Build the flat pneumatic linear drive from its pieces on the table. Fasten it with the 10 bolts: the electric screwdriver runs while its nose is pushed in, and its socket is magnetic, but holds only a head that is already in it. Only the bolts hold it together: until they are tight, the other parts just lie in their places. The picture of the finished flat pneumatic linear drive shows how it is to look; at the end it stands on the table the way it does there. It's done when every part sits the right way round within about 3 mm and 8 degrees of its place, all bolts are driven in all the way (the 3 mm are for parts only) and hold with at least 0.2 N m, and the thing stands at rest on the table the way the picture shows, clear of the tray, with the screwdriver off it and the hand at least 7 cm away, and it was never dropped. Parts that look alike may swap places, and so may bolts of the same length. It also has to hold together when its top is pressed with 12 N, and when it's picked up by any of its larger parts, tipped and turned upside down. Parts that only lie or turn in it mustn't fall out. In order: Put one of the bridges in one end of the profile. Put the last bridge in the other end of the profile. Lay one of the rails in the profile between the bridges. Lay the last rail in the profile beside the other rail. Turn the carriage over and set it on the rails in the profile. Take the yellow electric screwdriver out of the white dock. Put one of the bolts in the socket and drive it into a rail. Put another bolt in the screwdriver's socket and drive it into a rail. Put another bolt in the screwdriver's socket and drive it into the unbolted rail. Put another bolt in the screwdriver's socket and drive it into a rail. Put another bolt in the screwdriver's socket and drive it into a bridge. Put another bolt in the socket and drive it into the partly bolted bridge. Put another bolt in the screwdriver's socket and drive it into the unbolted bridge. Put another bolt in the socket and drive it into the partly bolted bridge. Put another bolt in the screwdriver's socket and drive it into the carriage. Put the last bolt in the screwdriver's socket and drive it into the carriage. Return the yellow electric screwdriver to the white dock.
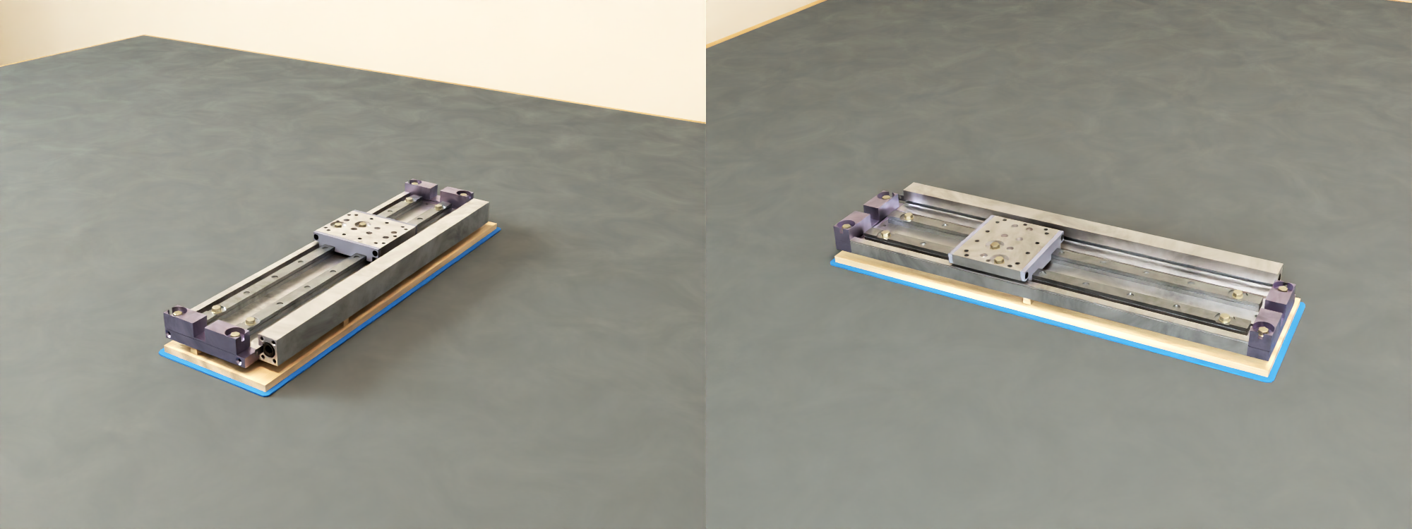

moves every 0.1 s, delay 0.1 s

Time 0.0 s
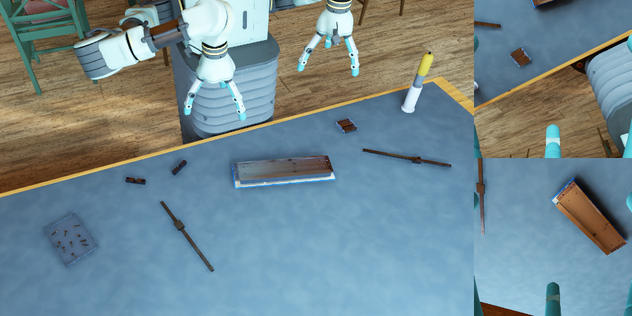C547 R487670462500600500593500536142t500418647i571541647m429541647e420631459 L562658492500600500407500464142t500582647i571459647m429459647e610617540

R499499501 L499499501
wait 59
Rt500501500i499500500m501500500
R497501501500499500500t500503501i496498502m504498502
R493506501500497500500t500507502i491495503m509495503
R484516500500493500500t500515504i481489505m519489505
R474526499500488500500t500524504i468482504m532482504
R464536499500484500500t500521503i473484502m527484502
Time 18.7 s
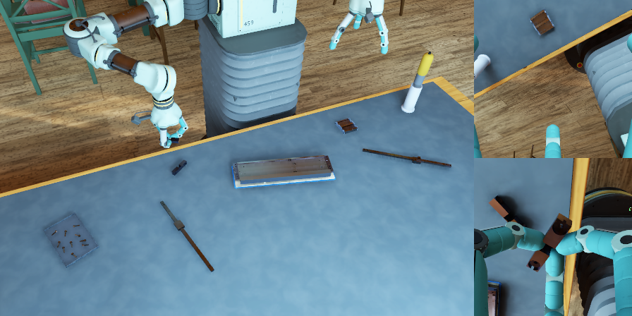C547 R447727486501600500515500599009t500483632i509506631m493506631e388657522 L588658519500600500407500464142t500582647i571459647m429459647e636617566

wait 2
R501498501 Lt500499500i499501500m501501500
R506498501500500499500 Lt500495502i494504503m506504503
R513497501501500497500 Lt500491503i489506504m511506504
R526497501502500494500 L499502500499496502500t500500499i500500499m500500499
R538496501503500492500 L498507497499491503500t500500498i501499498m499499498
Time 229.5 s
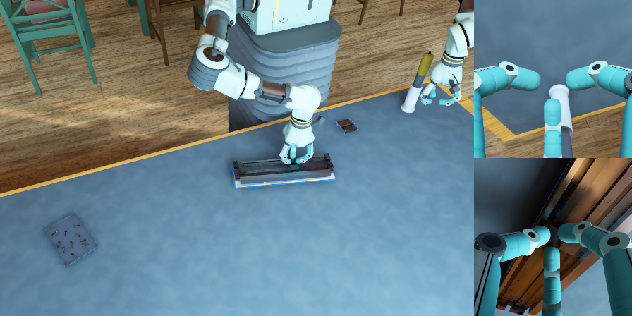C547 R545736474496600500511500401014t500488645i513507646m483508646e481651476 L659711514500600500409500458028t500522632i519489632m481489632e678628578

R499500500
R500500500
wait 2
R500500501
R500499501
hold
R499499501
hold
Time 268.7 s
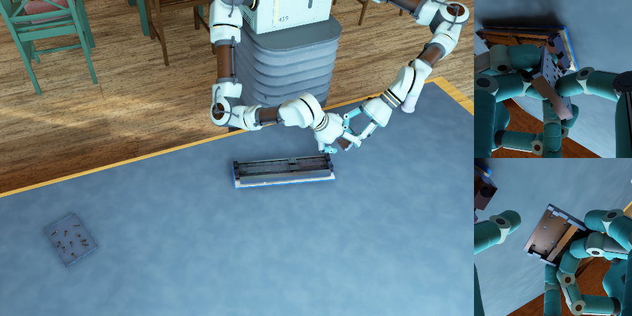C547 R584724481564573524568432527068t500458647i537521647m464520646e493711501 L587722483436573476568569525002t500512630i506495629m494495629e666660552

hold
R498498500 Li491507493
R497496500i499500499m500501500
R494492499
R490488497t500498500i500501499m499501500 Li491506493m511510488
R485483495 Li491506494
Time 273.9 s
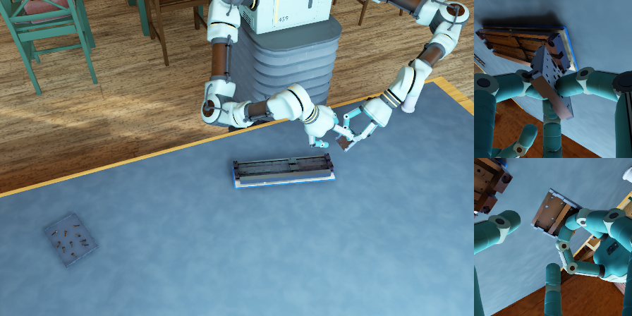C547 R575714478564573524568431527071t500456646i537522646m462522646e486706497 L587722483436573476568569525002t500511631i506495629m494495629e666660552

hold
Lt500488490i492505494m510512486
hold
Lt500488491i490507490m510511488
Lt500489492
hold
Lt500488491i492505495m510512487
Lm510512486e498495497
Lt500489492i490507490m509511488e497485493
Le496475489
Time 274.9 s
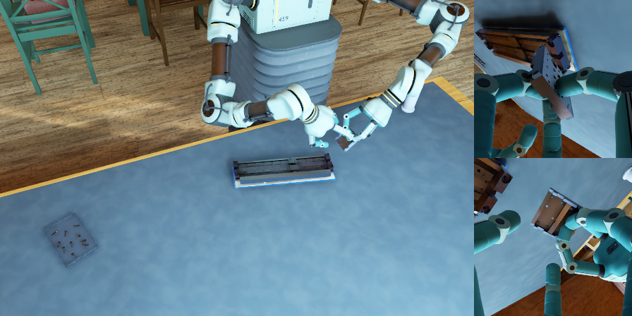C547 R575714478564573524568431527071t500456646i537522646m462522646e486705497 L587722483436573476568569525002t500511630i506495629m494495629e666660552

Re502501498 Le494472488
Lt500488490i492505495m510512486e492472488
Re502496500 Le491472488
Lt500489492i490507490m509511488e490475488
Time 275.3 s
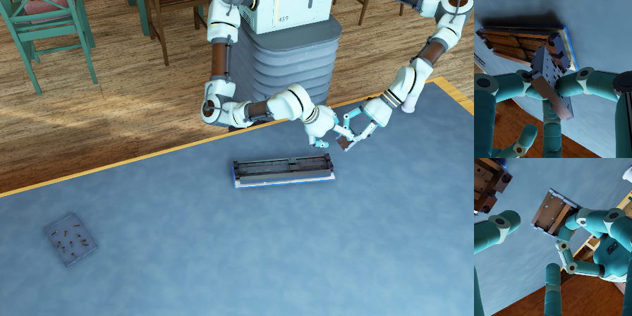C547 R575713478564573524568431527071t500456646i537522646m462522646e486705497 L587722482436573476568569525002t500511630i506495629m494495629e664650548

Re503505497 L499501502500500500500e490481488
R500497500 Le489479489
Lt500488491i492505496m510512487e489484490
Lm510512486e489484491
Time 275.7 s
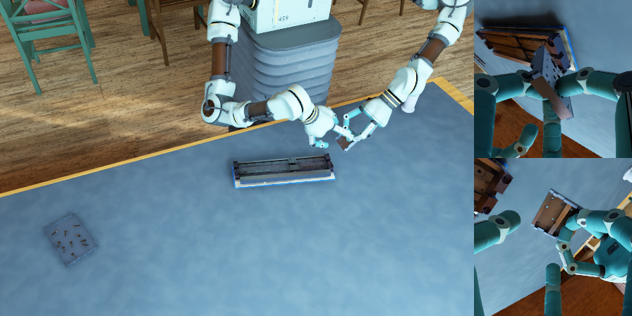C547 R575714478564573525568432527071t500456646i537522646m462522646e486706497 L587723483436572476568569525002t500511630i506495629m494495629e661641544

L500498501t500488492i490507491m509511489e489486491
Le489487491
Le489488491
Le489489491
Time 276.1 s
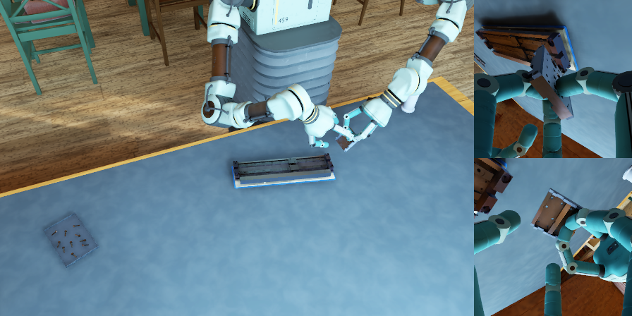C547 R575714478564573524568431527071t500456646i537522646m462522646e486706497 L587722482436572475568569525002t500511630i506495629m494495629e657634542

Le489490491
Le488490491
Le489491492
hold
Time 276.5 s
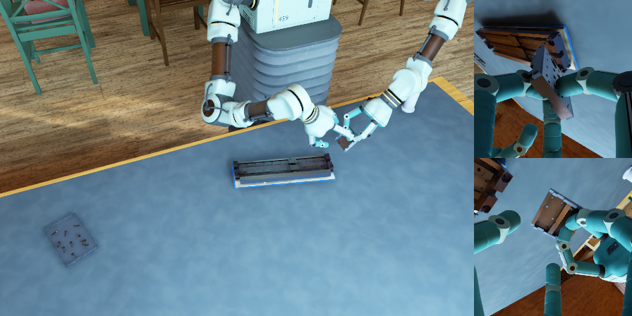C547 R575714478564573524568431527071t500456646i537522646m462522646e486705497 L588722482436572475568569525002t500511630i506495629m494495629e653629539

hold
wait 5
Rt500499500i501500500m499500500
Rt500497500i503501500m497501500 L500499501498502500500
L500499502496505499500
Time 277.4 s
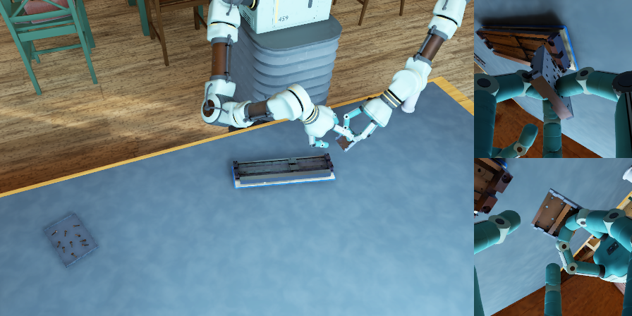C547 R575714478564573524568431527072t500456646i538522646m462522646e486705497 L587722482436572475568569525002t500511630i506495629m494495629e652628538

L500499502491510497500
L499498501485516494500
L498499501480522492500
L497499501476526491500
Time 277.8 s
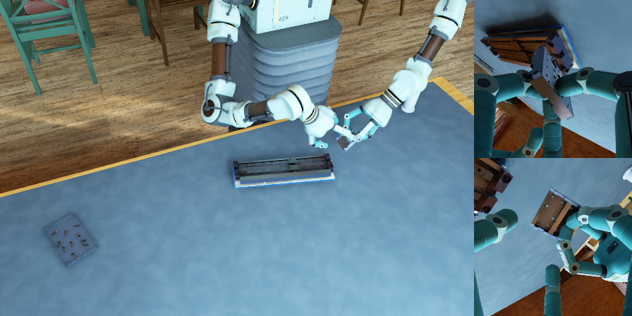C547 R575714478564573524568431527077t500454646i540523646m459523646e486705497 L587722483435572475572568510002t500511630i506495629m494495629e653629539

L497500501474528491500
L498499500474529490500
L499499500474529490500
L498499501474529490500
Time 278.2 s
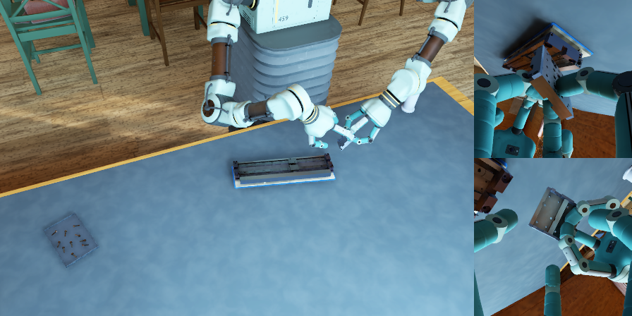C547 R575714478564573524568431527077t500454646i540523646m459523646e486705497 L587723482435572475575555464002t500511630i506495629m494495629e655632540

L498499501473529491500
L498499501473529490500
L498499500473528490500
L497500500474528490500
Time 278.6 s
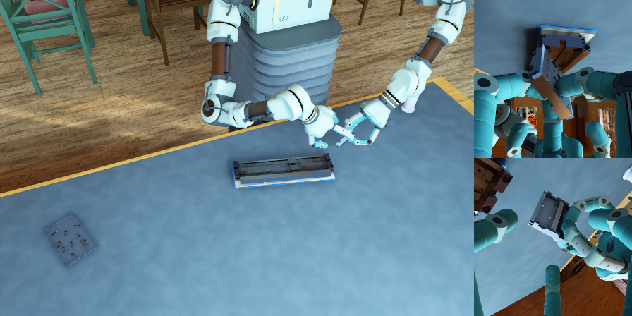C547 R575714478564573524568431527077t500454646i540523646m459523646e486705497 L586723482435572475559528424002t500511630i506495629m494495629e657635541

L498500500474528490500
L498499500473529490500m509512489
L498499501473529490500
L498499501473529490500
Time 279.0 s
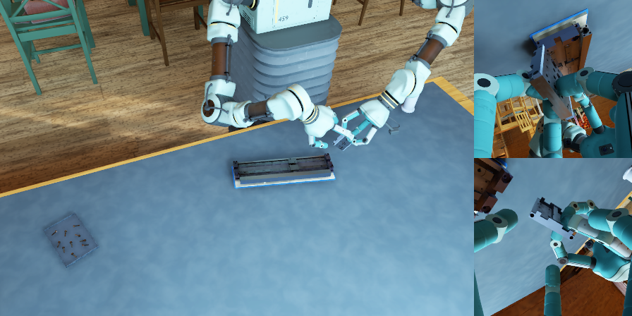C547 R575714478564573524568431527077t500454646i540523646m459523646e486705497 L585723482435572475529493404002t500511630i506495629m494495629e659639542

L497499501474528491500t500487490i493504495m510513486
L498499500473528491500
L498499500473528490500t500488492i490507491m509512489
L498499500473528490500
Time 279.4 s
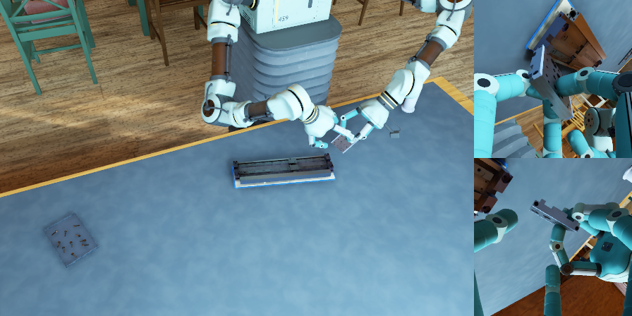C547 R575714478564573524568431527077t500454646i540523646m459523646e486705497 L584723482434571475491459409002t500511630i506495629m494495629e661644544

R498500500 L497499501473528490500
R495502499501500499500t500499500m500501500 L498500500473528490500
R491505497501500498500t500493500i506503500m495504500 L498500501474527490500t500487490i493504495m510513486
R487507495502501497500t500498500i501501500m499501500 L498499500476525491500
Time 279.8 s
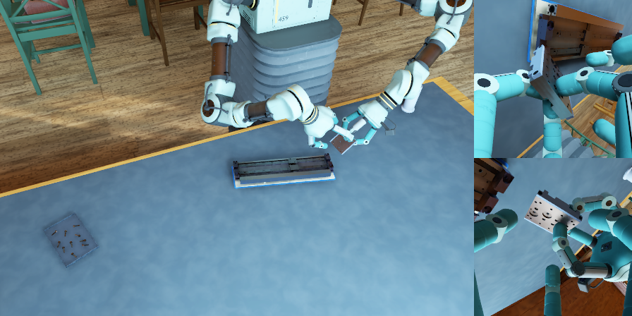C547 R574714478564573525568431527077t500454646i540523646m459523646e486706497 L584723482434570474456435438002t500511631i506495629m494495629e662648545

R487508495t500493500i507504500m493504500 L498499501481520493500t500488492i490507491m509512489
R489506496501500498500t500494500 L498499501486514495500
R494504499 L499499501492508497500
R497501500500500499500t500498500 L499498501496504499500
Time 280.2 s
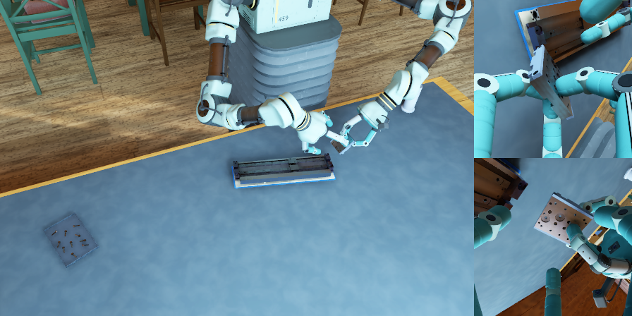C547 R570717476566570526566429525091t500446646i546527646m454527646e482707499 L583724481434570474437429470002t500511631i506495629m494495629e663651547

L499498501
hold
hold
hold
hold
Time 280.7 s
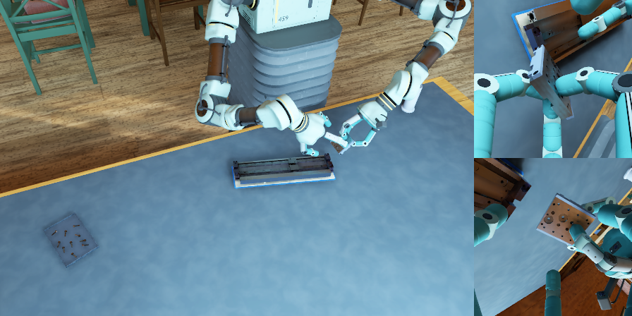C547 R570718475567570526565428525095t500444646i548528646m452528646e481708500 L583724482433570474435428475002t500511631i506495629m494495629e663652547

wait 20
R500499501t500501500
R502501502
R505504503t500501500i498499500m501499500
R509509505t500505500i494496500m506496500
R512512506501499501500t500508500i489494500m511494500
R513514507t500513500i485491499m516491499
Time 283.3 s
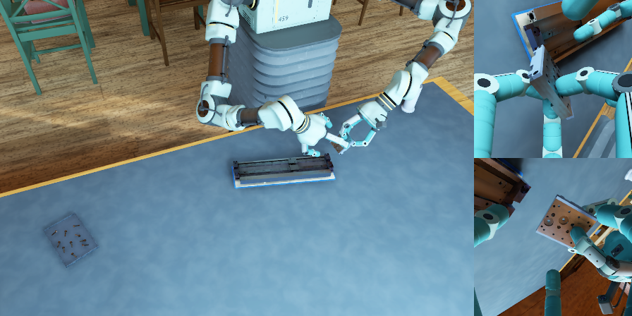C547 R571720476567570526565428525091t500446646i546527646m453527646e482709501 L583724481433570474435428475002t500511631i506495629m494495629e663652547

R512514507t500498500i503502500m497502500
R511512506
R509508505
R506504503
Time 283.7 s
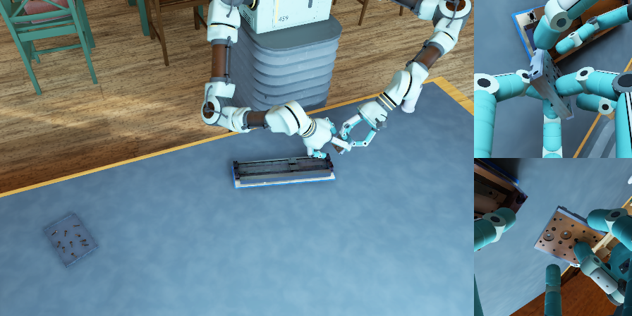C547 R576725478566570527566429525082t500450647i542524646m458524647e486711502 L583724481433570474435428475002t500511631i506495629m494495629e663652547

R504503502i502501500
hold
hold
Lt500488490i493504495m509513486
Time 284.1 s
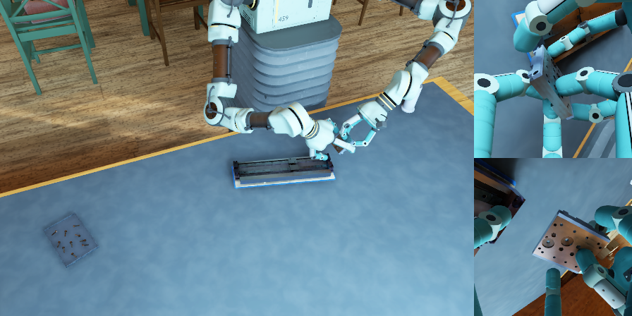C547 R578727479566570527566429525089t500447646i546526646m455527646e487712503 L583724482433570474435428475001t500511631i505495629m494495629e663652547

Rt500505500i495497500m504497500
Lt500488492i491507491m508512489
Rt500505500m504497500
Rt500501500i499500500m501500500 Lt500489492
Rt500507499i491495499m509495499
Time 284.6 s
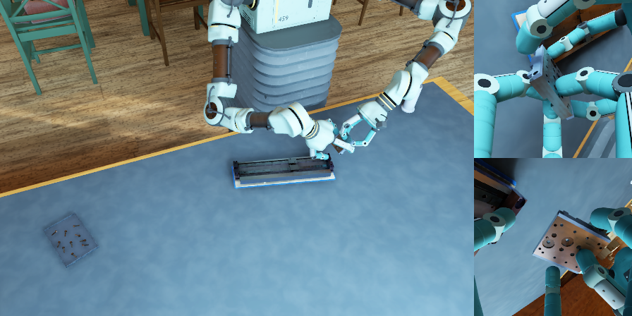C547 R578727479566570527566429525080t500452646i541524646m458524646e487712503 L583724481433570474435428475002t500511631i505495629m494495629e663652547

Rt500515498i481489497m519489497
Rt500521496i474485493m526485493
Rt500496501i504503501m495503501
Ri506506501m493507501
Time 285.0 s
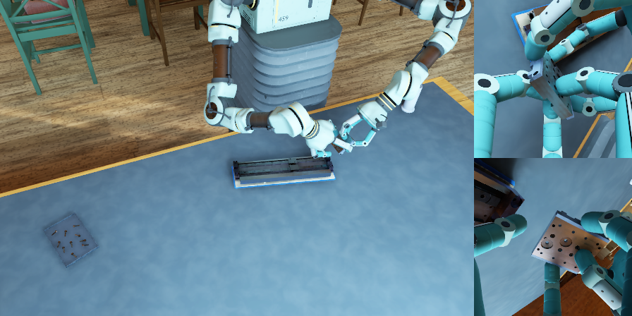C547 R578727479566570527565429525056t500467644i534518646m467517645e488712503 L583724481433570474435428475001t500511631i505495629m494495629e663652547

Ri506507501m492508501
Rm496504500
Ri501500500m499500500
Rt500505500i495497500m506496500
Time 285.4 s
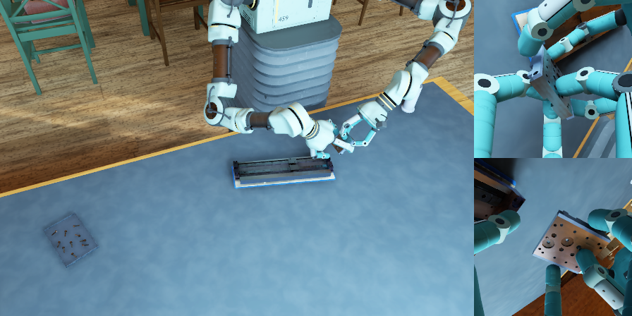C547 R578727479566570527566429525076t500456646i540524647m460524646e487712503 L583724482433570474435428475002t500511630i505495629m494495629e663652547

Ri491494500m509495500
Rt500505500i496497500m504498500
Rt500504500i500500499m504498500
Rt500505499i492496498m507496498
Rt500512497i482490495m516491495
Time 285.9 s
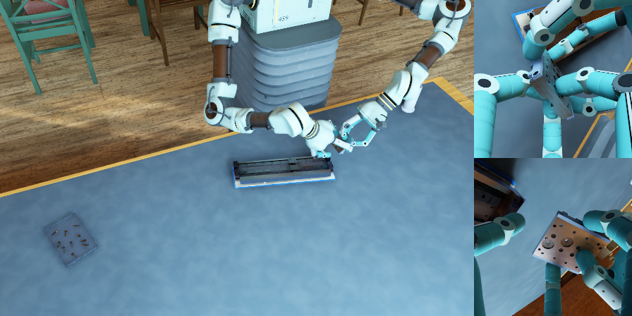C547 R578727479566570527566429525064t500462647i536521647m465520647e487712503 L583724481433570474435428475002t500511631i505495629m494495629e663652547

Rt500516494i475486491m523487491
Rt500510496i479489493m520490493
Rt500490503i497502500m501503501
Ri496503501
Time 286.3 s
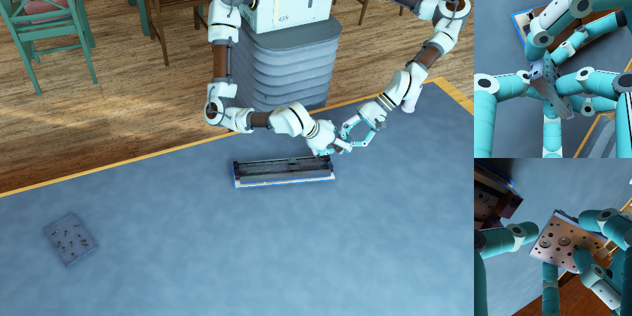C547 R578727479566570527565428525048t500477642i535515646m468514645e488712503 L583724481433570474435428475001t500511631i505495629m494495629e663652546

Ri495503501m502505502
Ri494501500 Lt500488490i493504495m509513487
Ri493500500m504501500 Li493504496
Ri493499499 Lt501489492i491507491m508512489
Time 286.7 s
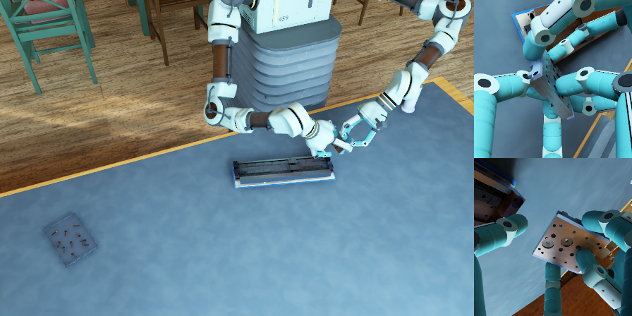C547 R578727479566570527566429525061t500464646i535520647m466520648e487712503 L583724481433570474435428475002t500511630i505495629m494495629e663652547

Ri492499499m505500499
Ri492498499m505499499
Ri491498498m506499498 Lt500492495i493505494m507507493
Lt500498498i498502498m502503498
Ri490497498m506498498 Lt500501500i501500500m499500500
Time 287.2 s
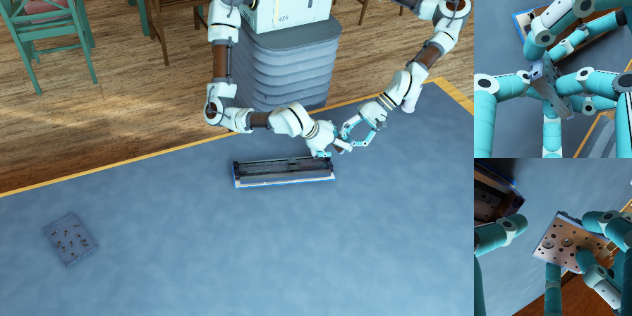C547 R578727479566570527566429525061t500464646i535520647m466520647e487712503 L583724481433570474435428475002t500511631i505495629m494495629e663652547

Rm507498498 Lt500502500i502499500m498499500
Ri489497498 Lt500503500i503498500m496498500
Rm508498499 Lt500504500i505497500m495498500
Ri489497497m509498498 Lt500510501i511495502m488494502
